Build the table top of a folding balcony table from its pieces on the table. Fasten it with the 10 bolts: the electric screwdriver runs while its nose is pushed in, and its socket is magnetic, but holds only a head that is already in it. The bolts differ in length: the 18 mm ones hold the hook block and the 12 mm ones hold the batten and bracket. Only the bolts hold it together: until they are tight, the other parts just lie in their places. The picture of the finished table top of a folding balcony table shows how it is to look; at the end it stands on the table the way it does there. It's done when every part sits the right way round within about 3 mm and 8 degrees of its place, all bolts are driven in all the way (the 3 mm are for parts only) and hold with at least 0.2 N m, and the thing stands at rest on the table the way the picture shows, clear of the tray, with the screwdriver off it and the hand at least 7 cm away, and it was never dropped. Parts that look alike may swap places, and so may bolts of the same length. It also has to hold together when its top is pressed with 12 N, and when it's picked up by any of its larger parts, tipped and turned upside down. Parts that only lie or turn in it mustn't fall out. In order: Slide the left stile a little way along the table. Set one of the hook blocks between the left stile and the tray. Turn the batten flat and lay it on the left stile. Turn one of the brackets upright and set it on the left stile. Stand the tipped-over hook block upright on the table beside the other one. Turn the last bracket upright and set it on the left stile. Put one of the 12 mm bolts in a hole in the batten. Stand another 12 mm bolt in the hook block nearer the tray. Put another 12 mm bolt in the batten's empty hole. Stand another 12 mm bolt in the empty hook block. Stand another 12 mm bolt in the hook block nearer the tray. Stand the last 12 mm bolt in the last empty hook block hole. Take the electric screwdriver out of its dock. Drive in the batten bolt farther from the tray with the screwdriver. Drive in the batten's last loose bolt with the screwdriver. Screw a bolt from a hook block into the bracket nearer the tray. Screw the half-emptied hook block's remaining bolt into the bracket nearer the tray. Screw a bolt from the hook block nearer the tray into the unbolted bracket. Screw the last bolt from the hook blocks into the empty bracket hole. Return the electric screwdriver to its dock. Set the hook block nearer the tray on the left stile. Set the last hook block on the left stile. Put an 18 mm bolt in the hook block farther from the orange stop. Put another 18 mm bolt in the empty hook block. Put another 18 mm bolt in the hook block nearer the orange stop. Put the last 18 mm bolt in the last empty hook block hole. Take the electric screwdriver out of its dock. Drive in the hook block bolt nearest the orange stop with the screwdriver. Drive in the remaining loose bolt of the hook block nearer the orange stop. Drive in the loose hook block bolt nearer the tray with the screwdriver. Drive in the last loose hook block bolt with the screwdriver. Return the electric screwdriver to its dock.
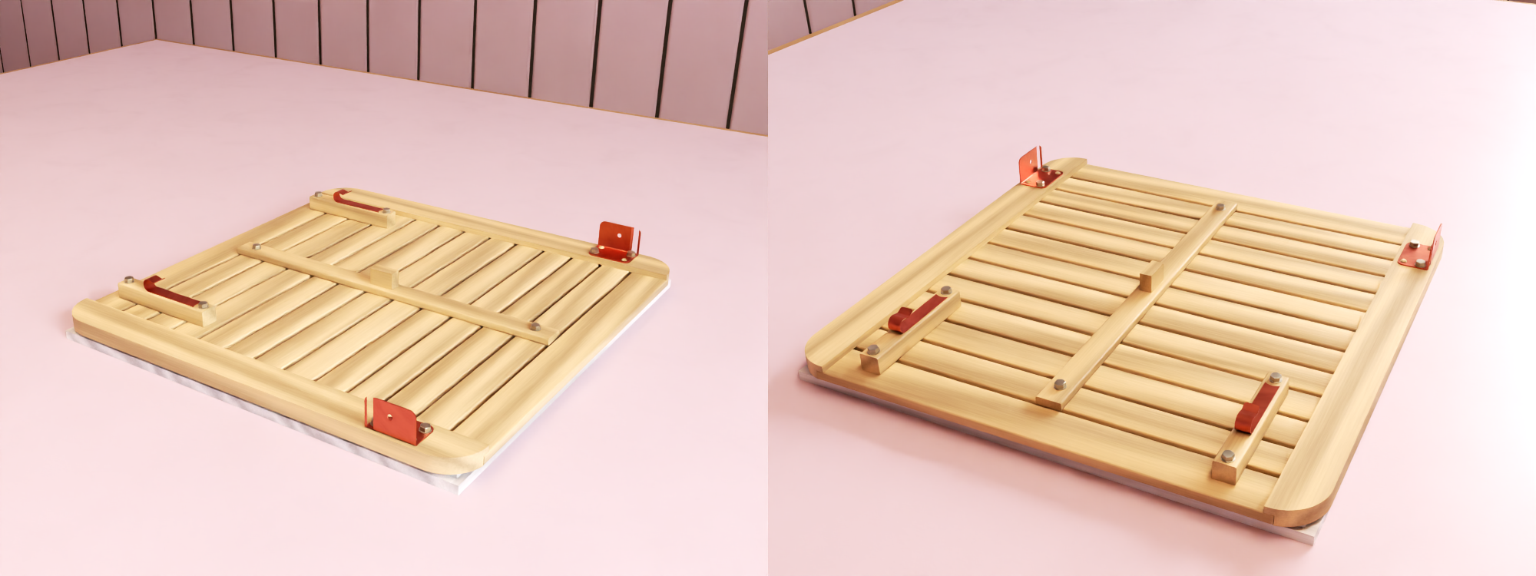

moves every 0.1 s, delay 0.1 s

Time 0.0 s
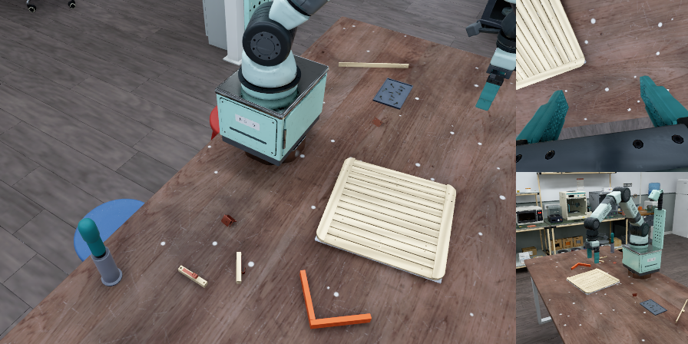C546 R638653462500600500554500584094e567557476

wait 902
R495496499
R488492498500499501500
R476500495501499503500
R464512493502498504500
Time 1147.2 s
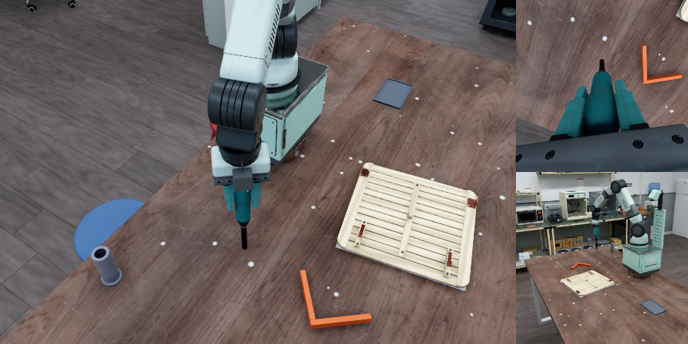C546 R490653380500600500599500511034e509547444

R447497500
R447497500
R447498500
R446498500
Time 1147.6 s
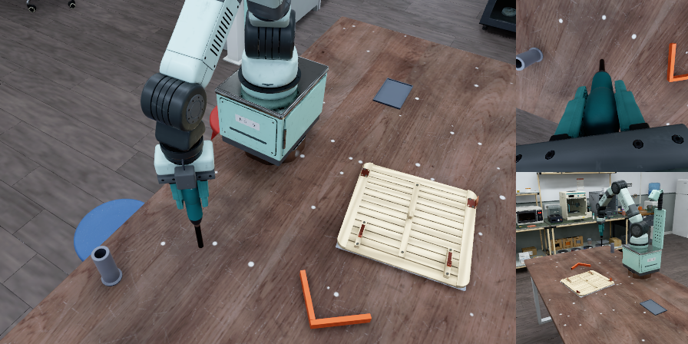C546 R467652380500600500599500511034e500549441

R446499501
R446499500
R447500499
R448501500
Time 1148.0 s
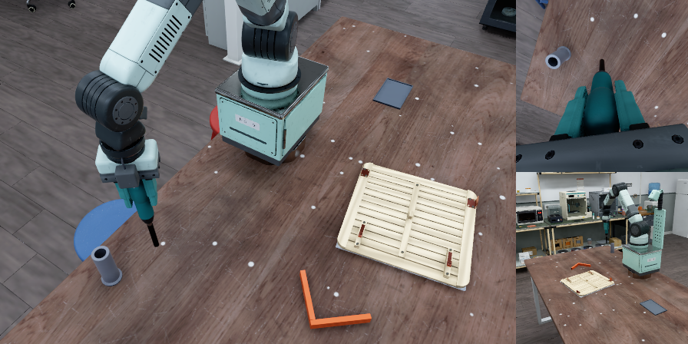C546 R443652380500600500599500511034e488554436

R446503501
R453510501
R461520500
R474533500
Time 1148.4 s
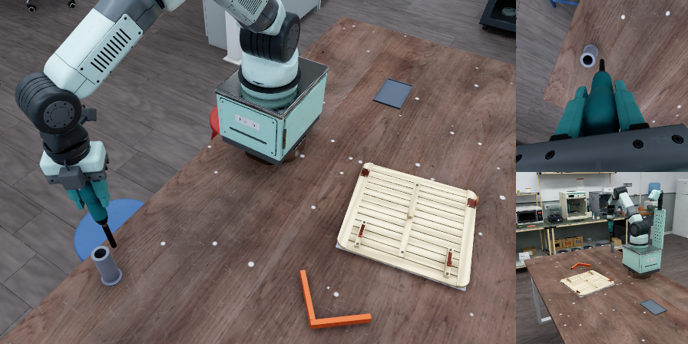C546 R421654381501600500599499511034e476563432

R491543500
R499544499
R501538499
R501529500
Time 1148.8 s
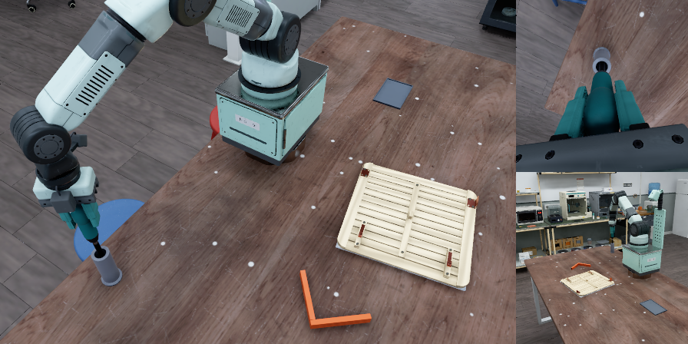C546 R415671381500600500599500511034e468572427

R501521500
R500511500
hold
hold
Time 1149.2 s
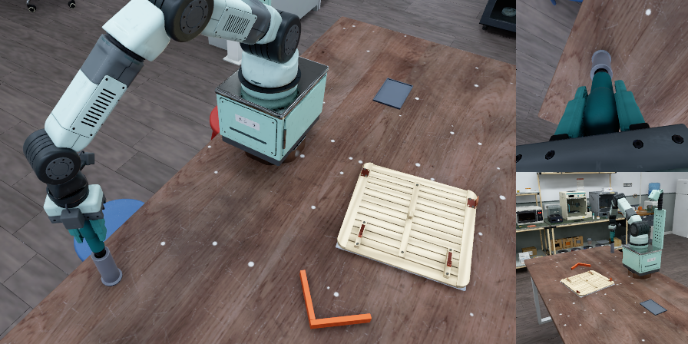C546 R415681381500600500599500511034e466577425

R501499500
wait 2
R500501500
R500503501
R500504501
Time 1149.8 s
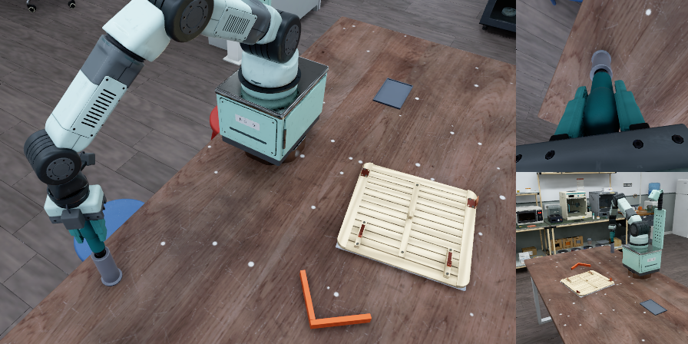C546 R415681381500600500599500511034e466577424

R500505500
R500505500
R500505500
R500497500
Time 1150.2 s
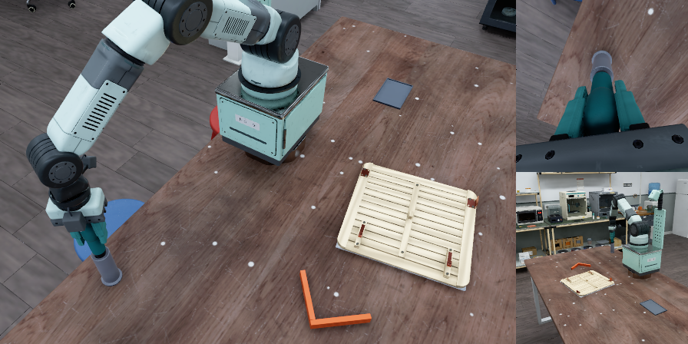C546 R415683381500600500599500511034e466578424

hold
R500497501500500500500
hold
R500499500
